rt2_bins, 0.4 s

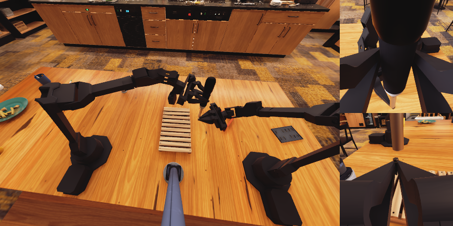R 240 -111 173, -26 96 -12, 96 27 -1, 2. L 240 -103 328, -20 -93 -30, -98 21 0, 30. Camera -87 8 659, 58 6 -81, 11 -99 0

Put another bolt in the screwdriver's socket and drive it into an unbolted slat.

0 130 129 135 128 126 127 255 128 128 128 128 128 128 160
